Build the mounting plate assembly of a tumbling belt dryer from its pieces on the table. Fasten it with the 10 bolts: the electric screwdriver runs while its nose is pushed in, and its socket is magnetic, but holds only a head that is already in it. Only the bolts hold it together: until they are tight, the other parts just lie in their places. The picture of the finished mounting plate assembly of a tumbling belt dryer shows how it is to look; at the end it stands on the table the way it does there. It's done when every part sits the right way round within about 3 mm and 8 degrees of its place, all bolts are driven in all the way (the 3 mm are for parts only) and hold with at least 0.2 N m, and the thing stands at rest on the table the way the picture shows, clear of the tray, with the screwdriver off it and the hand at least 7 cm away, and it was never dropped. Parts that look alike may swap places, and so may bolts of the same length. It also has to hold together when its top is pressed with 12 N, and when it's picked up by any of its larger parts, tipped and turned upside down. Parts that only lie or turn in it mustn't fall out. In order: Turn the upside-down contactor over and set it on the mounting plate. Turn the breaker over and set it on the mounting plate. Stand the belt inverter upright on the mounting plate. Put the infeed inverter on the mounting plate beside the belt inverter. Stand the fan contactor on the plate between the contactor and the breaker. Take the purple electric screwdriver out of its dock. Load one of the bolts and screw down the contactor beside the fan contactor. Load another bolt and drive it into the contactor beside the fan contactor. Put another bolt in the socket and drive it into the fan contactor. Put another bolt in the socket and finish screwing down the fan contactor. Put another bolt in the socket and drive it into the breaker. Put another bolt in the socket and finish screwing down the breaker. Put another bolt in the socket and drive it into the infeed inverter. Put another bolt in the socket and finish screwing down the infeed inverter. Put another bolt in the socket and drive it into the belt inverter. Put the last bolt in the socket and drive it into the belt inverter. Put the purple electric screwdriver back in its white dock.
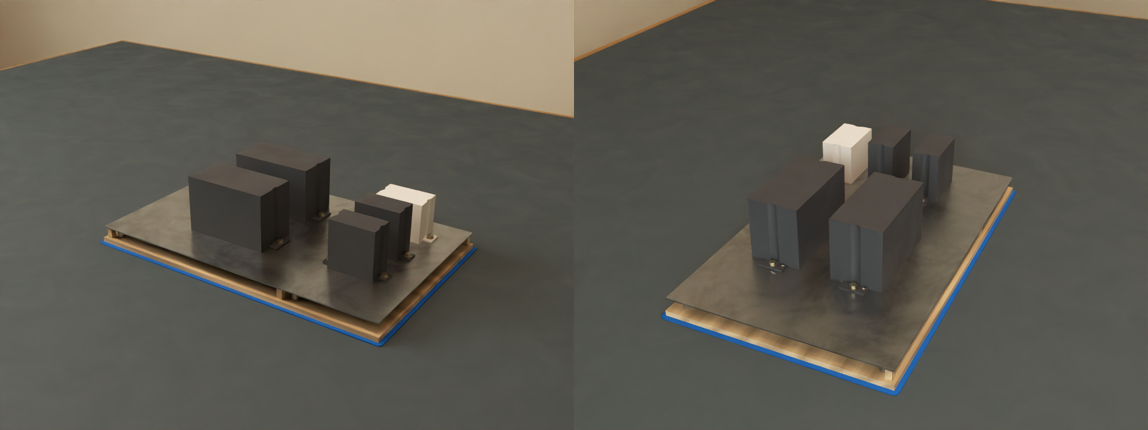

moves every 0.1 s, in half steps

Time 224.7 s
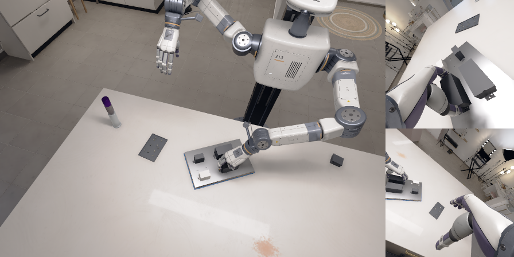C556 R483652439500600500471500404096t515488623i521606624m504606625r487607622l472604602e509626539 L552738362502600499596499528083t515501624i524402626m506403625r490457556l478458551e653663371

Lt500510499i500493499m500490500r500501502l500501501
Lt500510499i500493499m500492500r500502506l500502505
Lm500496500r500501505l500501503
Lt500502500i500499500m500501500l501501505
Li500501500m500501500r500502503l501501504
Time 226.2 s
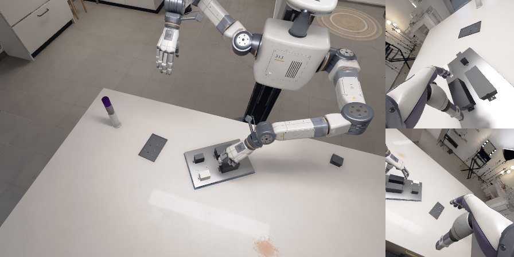C556 R483652438501600500471500404096t515488623i521606624m504606625r487607622l472604602e509625539 L552724362502600499596499528096t515511623i524395624m506395625r490460566l479461559e654656370

L500428498
L500444502
L500460502
L500476500
hold
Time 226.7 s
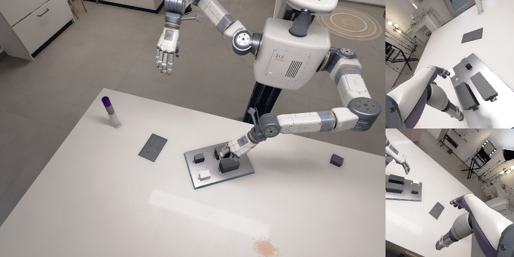C556 R483652438500600500471500404096t515488623i521606624m504606625r487607622l472604602e509625539 L552713362502600499596499528096t515511623i524395624m506395625r490460566l479461559e656650370

hold
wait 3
B500501500
B500507500
B500518500
B500530500
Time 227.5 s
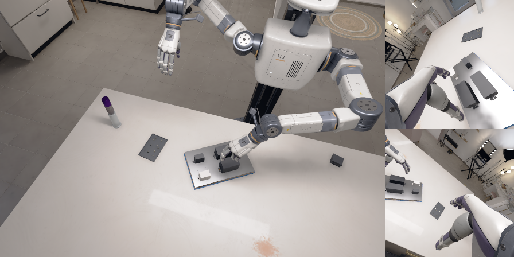C556 R485653438501600500471500404096t515488623i521606624m504606625r487607622l472604602e512625538 L554713362502600499596498528096t515511623i524395624m506395625r490460566l479461559e659650369

L508498498 B500541500
B500550500
B500558500
B500563500
B500565500
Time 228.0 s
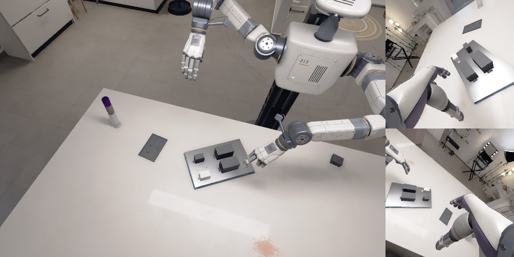C556 R513652430501600500471500404096t515488623i521606624m504606625r487607622l472604602e538625530 L581713353502600499596498528096t515511623i524395624m506395625r490460566l479461559e686650361

B500565500
B500563500
B500559500
B500551500
B500543500
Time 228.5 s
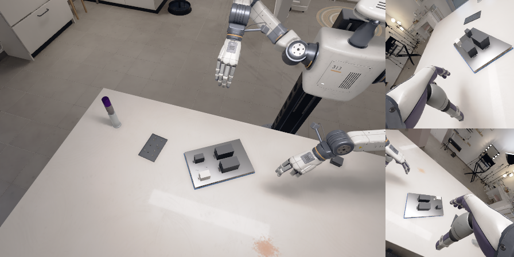C556 R545652420500600500471500404096t515488623i521606624m504606625r487607622l472604602e570625520 L614713344501600499596499528096t515511623i524395624m506395625r490460566l479461559e717650352

B500533500
B500522500
B500509500
hold
hold
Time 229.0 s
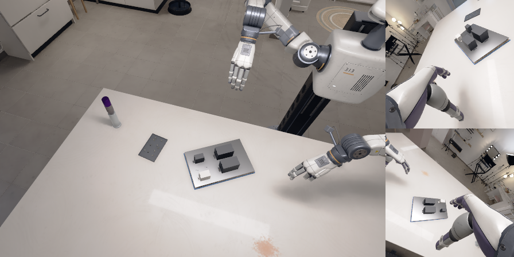C556 R555652417500600500471500404096t515488623i521606624m504606625r487607622l472604602e580625518 L623713341501600499596499528096t515511623i524395624m506395625r490460566l479461559e727650349

hold
hold
hold
hold
hold
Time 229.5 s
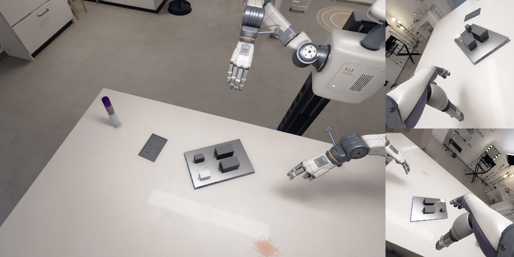C556 R554652417500600500471500404096t515488623i521606624m504606625r487607622l472604602e580625518 L623713341502600499596499528096t515511623i524395624m506395625r490460566l479461559e727650349

hold
hold
hold
hold
hold
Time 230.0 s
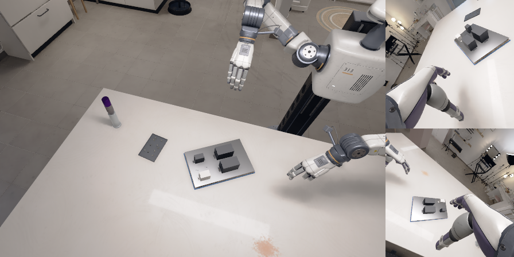C556 R554652417500600500471500404096t515488623i521606624m504606625r487607622l472604602e580625518 L623713341502600499596499528096t515511623i524395624m506395625r490460566l479461559e727650349

hold
L504502502t500487501i500514501m500510500
L514504506504496502500t500486501i500516501m500512500
L528506510508492506500t500488501i500513501m500511500
L546512517512488510500i500505500
L564516523516484512500m500505500
